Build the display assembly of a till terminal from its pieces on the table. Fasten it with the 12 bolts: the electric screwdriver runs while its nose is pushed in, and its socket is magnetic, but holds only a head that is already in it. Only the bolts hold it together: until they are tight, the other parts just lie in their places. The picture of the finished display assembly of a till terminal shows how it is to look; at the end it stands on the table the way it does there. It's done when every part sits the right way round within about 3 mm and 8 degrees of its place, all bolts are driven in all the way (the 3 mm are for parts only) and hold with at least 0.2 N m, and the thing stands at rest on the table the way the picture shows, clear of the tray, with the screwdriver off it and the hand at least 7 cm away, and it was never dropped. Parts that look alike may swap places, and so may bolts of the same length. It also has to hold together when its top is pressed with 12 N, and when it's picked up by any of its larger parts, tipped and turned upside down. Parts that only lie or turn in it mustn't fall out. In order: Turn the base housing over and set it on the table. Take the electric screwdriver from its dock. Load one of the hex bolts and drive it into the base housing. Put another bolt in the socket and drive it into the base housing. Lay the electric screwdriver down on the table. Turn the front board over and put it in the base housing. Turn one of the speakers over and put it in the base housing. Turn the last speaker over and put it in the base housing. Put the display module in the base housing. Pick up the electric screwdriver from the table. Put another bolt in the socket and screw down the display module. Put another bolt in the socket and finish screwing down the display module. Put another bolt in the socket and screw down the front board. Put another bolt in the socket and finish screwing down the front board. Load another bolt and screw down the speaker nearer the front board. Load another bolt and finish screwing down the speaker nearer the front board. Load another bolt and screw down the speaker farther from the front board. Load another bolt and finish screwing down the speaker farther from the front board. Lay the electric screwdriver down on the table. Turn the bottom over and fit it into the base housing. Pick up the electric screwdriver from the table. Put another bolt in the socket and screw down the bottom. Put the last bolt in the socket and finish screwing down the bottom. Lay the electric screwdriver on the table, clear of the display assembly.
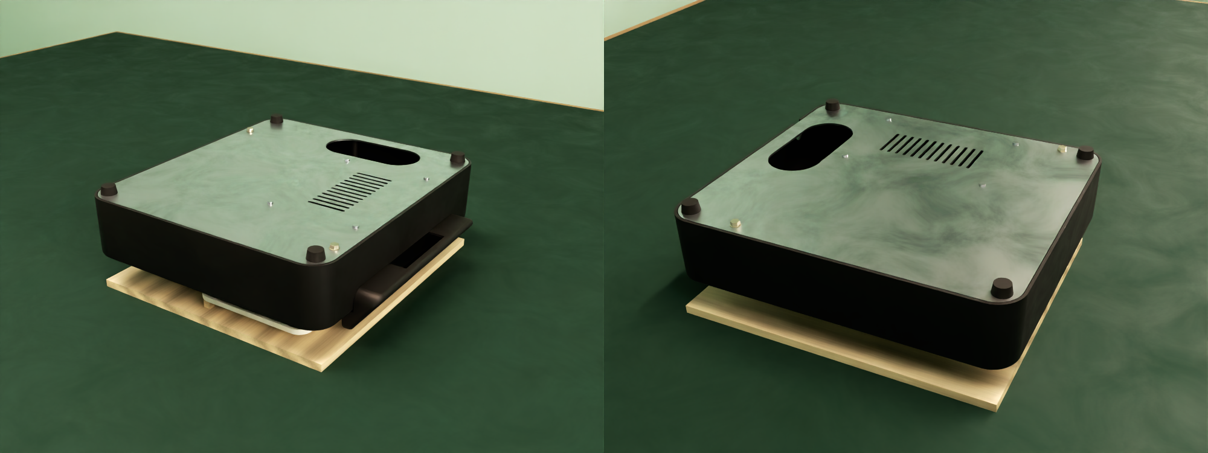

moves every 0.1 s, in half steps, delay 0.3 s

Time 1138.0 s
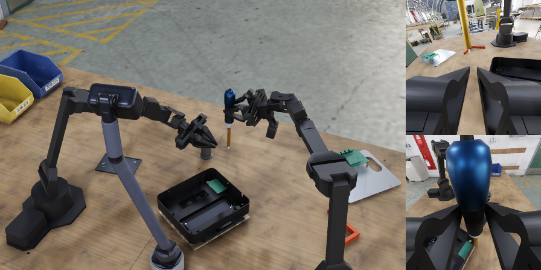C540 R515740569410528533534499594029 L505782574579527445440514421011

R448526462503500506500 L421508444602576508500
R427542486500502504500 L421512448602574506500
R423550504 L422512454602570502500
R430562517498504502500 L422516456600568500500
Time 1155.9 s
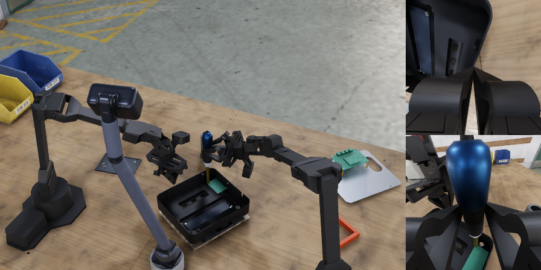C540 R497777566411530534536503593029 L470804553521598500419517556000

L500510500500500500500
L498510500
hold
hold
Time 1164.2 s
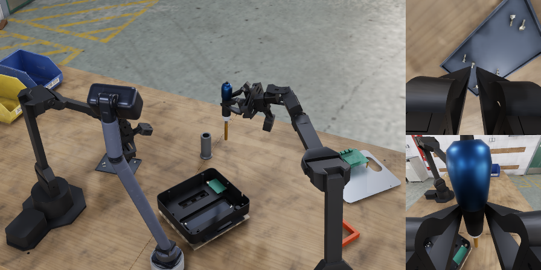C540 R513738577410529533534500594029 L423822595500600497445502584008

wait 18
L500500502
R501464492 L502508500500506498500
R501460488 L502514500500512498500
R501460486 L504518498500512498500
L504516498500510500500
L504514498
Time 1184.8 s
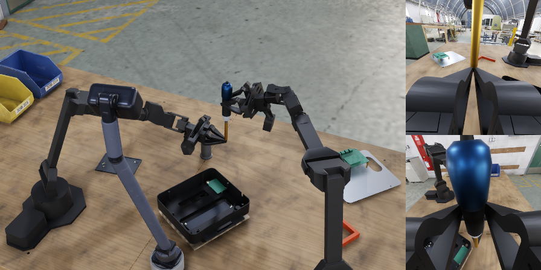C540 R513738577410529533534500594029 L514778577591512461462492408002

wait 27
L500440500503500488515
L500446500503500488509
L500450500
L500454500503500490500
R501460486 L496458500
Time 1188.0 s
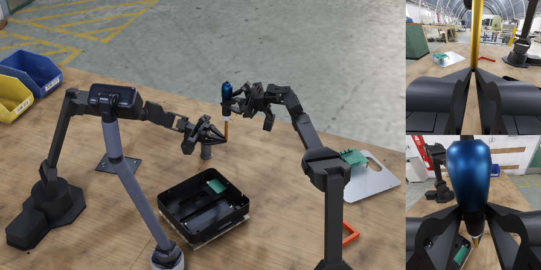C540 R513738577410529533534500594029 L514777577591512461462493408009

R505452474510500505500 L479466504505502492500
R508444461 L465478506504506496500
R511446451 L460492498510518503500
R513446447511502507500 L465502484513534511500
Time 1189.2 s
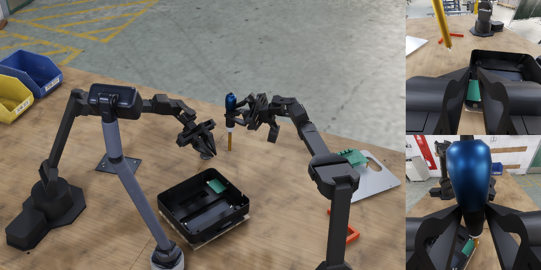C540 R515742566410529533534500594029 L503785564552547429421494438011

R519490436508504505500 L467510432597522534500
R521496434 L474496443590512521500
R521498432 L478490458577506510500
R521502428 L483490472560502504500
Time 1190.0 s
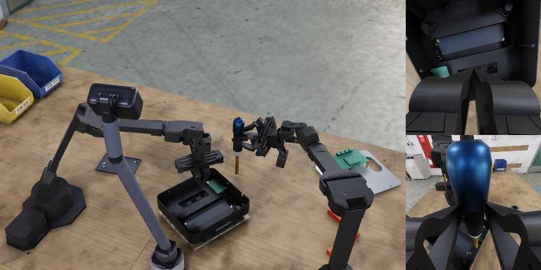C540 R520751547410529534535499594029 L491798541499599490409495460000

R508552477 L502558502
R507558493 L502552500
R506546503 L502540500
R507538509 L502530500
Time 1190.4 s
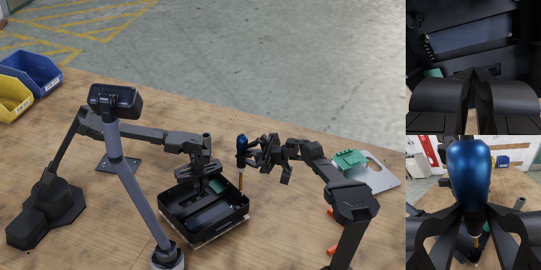C540 R522760538411529534536500593029 L490807542498600497409497460000

R505522509
R503510508
R501500506
R502494504
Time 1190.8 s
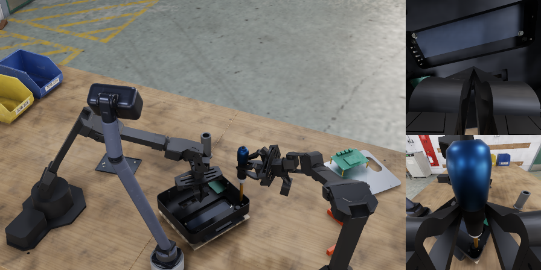C540 R523770538411529535536499593029 L490814542498600497409497459000

hold
hold
hold
hold
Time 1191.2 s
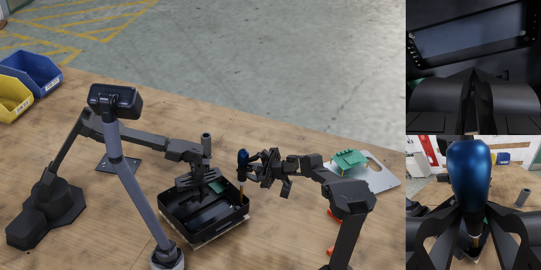C540 R523772538411528535536499593029 L490815542498600497409497459000

hold
hold
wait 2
L504494500
hold
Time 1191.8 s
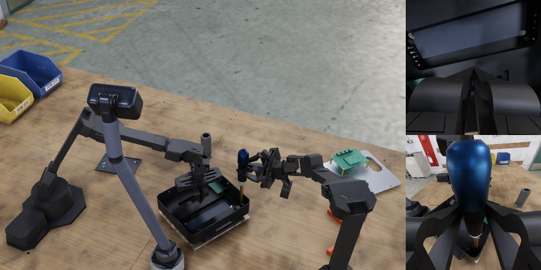C540 R524772538411529535536499593029 L490815542498600497409497459000

hold
hold
hold
hold
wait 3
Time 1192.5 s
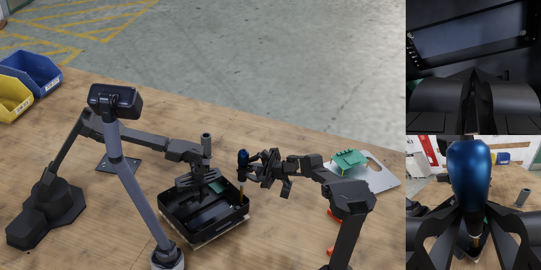C540 R524772538411529535536499593029 L490815542497600497409497459000

hold
hold
hold
hold
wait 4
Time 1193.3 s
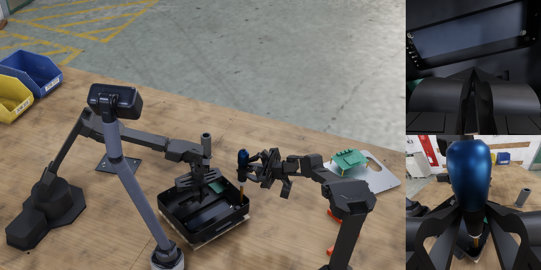C540 R524772538411529535536499593029 L490816542497600497409496459000

hold
hold
hold
hold
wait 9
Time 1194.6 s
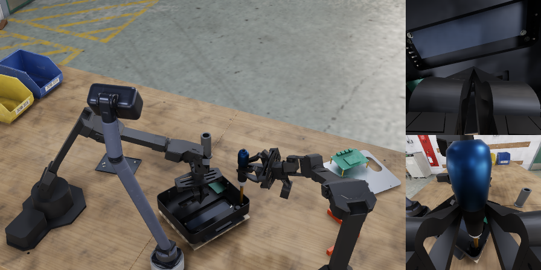C540 R524772538411529535536499593029 L490816542497600497409496459000

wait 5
R502488504 L504490500
R502494504 L504482502
R504500504 L502476504
R504502504 L502474504
R504500504
R504498504
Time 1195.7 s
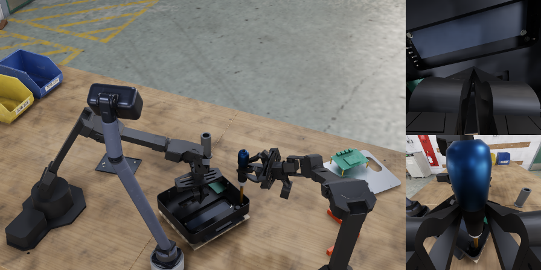C540 R524773538411529535536499593029 L490816542497600497409496459000

R504496504
R504494504
R504494504
hold
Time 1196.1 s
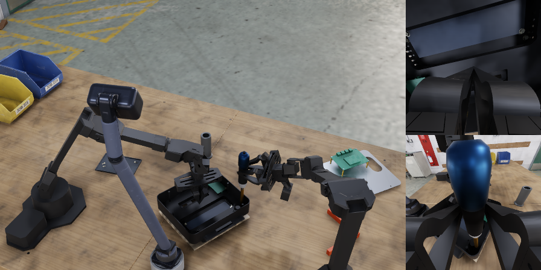C540 R524775538411529535537499593029 L489816542496600497409495459000

R502492504
R503490506
R505492507
R504492504
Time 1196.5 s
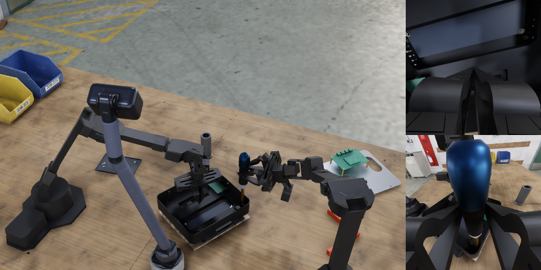C540 R525776538411528535537499593029 L489816542496600497409495459000

R499492506
R495488506
R489484507
hold
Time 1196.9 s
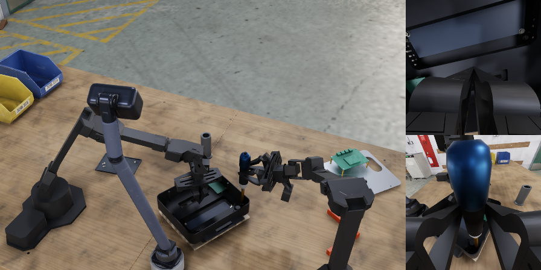C540 R525776539411528535537500593029 L489816542496600497409495459000

hold
R497486510
R503488512
hold
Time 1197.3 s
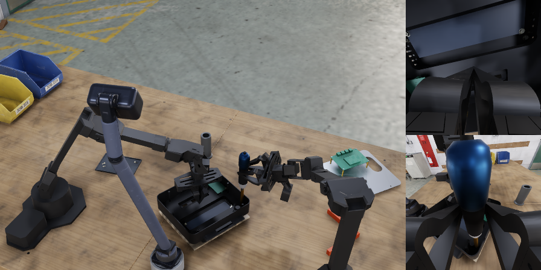C540 R524776539411528536537500593029 L489816542496600497409495459000

hold
hold
hold
hold
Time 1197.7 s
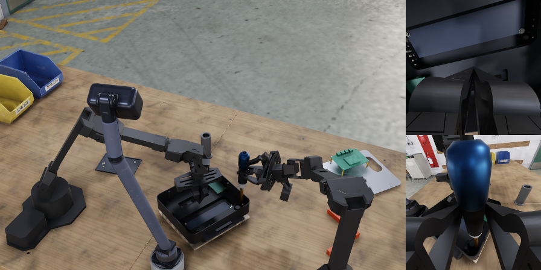C540 R524776539411528535537501593029 L489816542496600497409495459000

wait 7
R501482506
R498464504508500501500
R492448501510500501500
R490434497512500501500
R489430493514500501500
R493448491
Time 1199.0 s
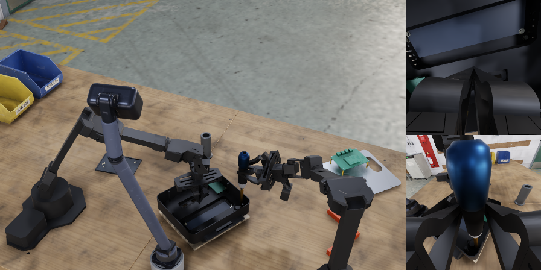C540 R524776540411528535537501593029 L489816542496600497409495459000

R497470494510500501500
hold
hold
hold
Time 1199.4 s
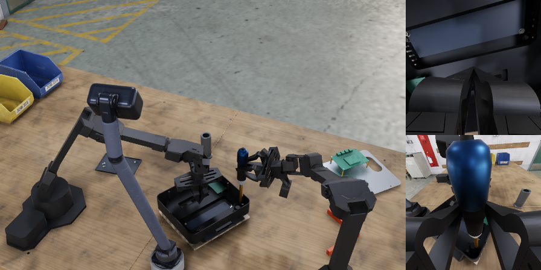C540 R523771538411528535537499593029 L489816542496600497409495459000

hold
hold
hold
hold
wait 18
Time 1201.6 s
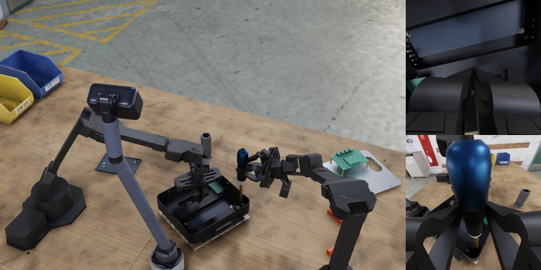C540 R523772538411529535537499593029 L489815542496600497409495459000

hold
hold
hold
hold
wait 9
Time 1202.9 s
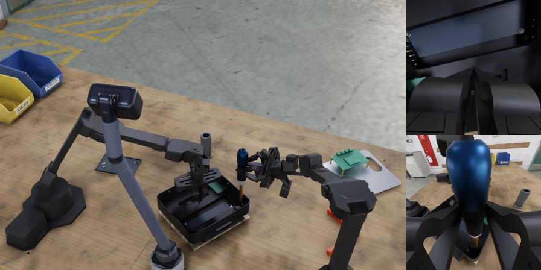C540 R523772538411529535537499593029 L489815542496600497409495459000

hold
hold
hold
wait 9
R498478500
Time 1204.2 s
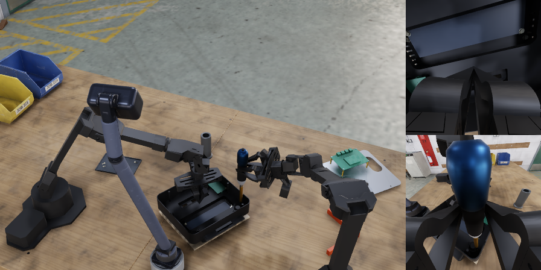C540 R523772538411529535537499593029 L489815542496600497409495459000

R502490500
R506504499
R508510501
R508508503
R506502505
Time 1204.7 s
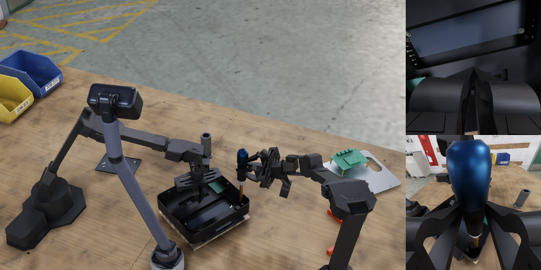C540 R523772538411529535536498593029 L489815542496600497409495459000

R504496504
R502494504
R502494504
R502494504
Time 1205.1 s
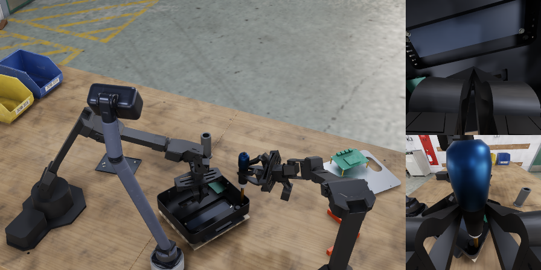C540 R524775538411528536536497593029 L489815542496600497409495459000

R504492504
R506490505
R506488505
R504490504
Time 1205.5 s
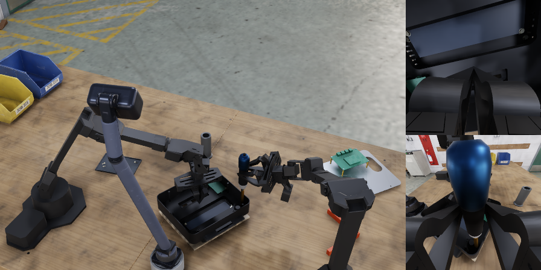C540 R524776538411528536536497593029 L489815542496600497409495459000

hold
R497486506
R493482507
R491480507
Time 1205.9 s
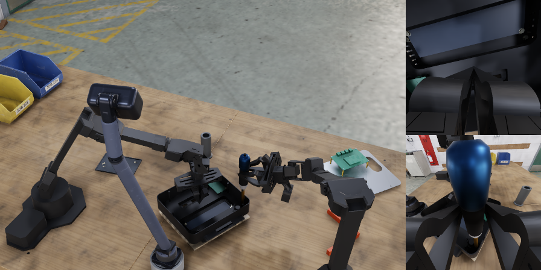C540 R525776538411528536536497593029 L489815542496600497409495459000

hold
R497478510
R503480514
R505480515
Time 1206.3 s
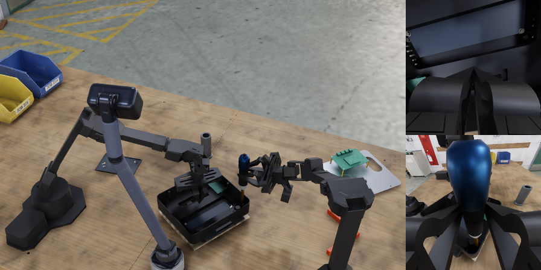C540 R524777538411529536536498593029 L489815542496600497409495459000

hold
hold
R501480508
hold
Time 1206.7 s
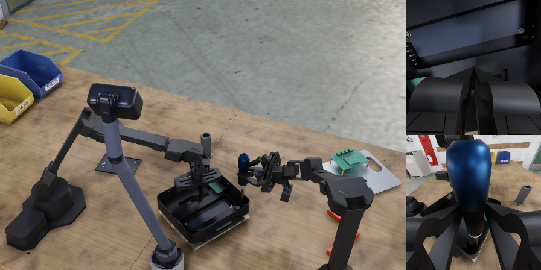C540 R524777539411528536537498593029 L489815542496600497409495459000

hold
hold
hold
hold
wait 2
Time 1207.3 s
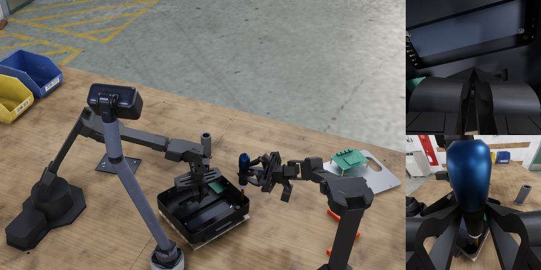C540 R525777539411528536537498593029 L489815542496600497409495459000

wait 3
R500482504
R498480502
R498480500
R496478500
hold
hold
R502482504
R503488506
R505488509
hold
R500482504
R496478500
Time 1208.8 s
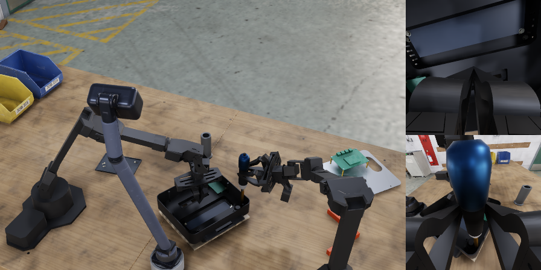C540 R524777539411528535536498593029 L489815542496600497409495459000

R494478497
R494478499
R500482504
R505486509
R505488511
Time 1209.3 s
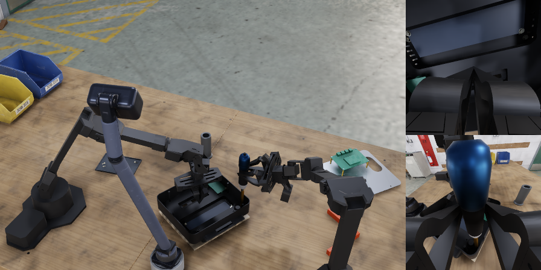C540 R524777539411528536537499593029 L489815542496600497409495459000

R505486509
hold
R503484506
R503482506506500501500
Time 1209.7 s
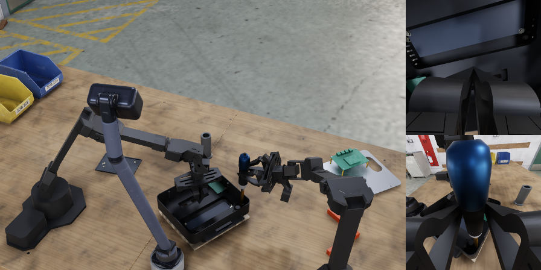C540 R525777539411528535537499593029 L489815542496600497409495459000

hold
hold
hold
hold
hold
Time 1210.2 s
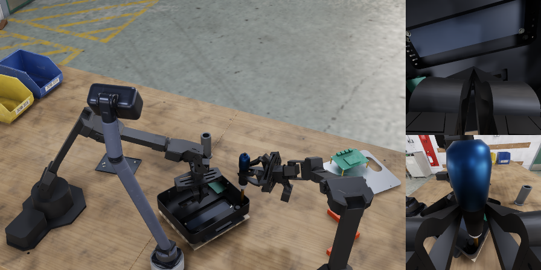C540 R525777539411528535536498593029 L489815542496600497409495459000

hold
hold
hold
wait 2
R501478508
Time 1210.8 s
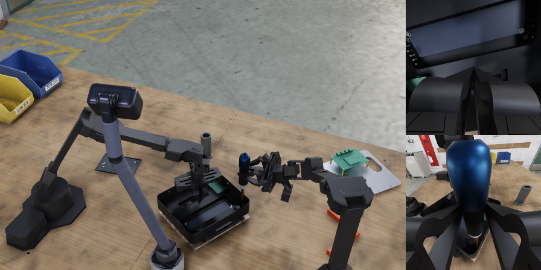C540 R525777539411528535536498593029 L489815542496600497409495459000

R499470510
R497466510
hold
R498470504
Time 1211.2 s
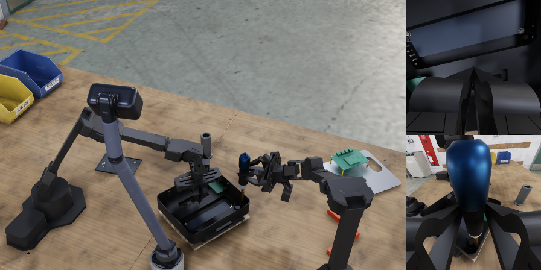C540 R525777539411528535536499593029 L489815542496600497409495459000

R498476500
R498478496
hold
R498476496
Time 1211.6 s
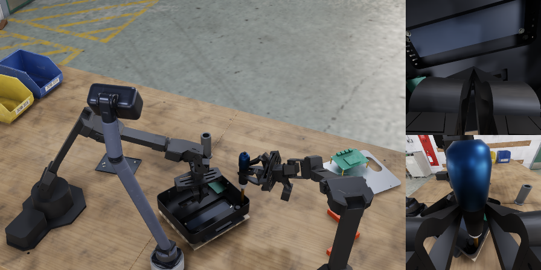C540 R525776539411529535536500593029 L489815542496600497409495459000

R499476494
hold
R496476496
R498480502
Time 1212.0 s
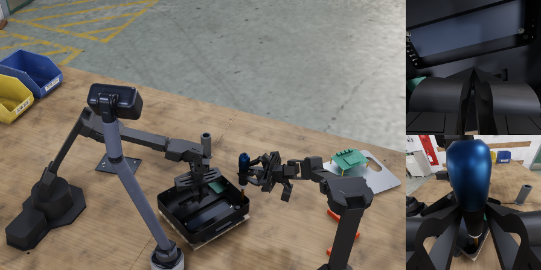C540 R525777539411529535536499593029 L489815542496600497409495459000

R501484506
R503488508
hold
R501484506
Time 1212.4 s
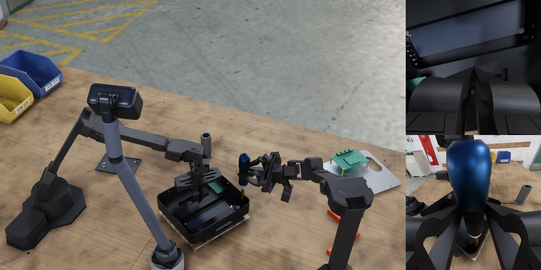C540 R525777539411529535536498593029 L489815542496600497409495459000

R496478502
R494474499
hold
R498478502
R503482506
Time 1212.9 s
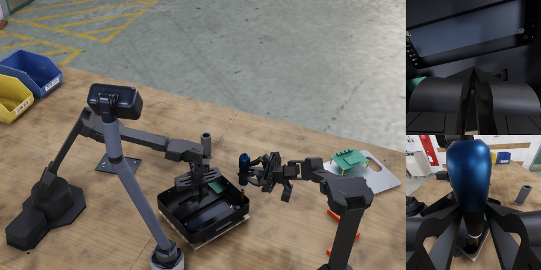C540 R525777539411528535536498593029 L489815542496600497409495459000

R507484511
hold
R505484511
R503480508
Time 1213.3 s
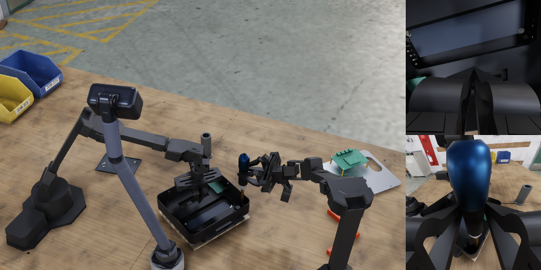C540 R524777539411529535536498593029 L489815542496600497409495459000

R503480506
hold
hold
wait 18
R504484500
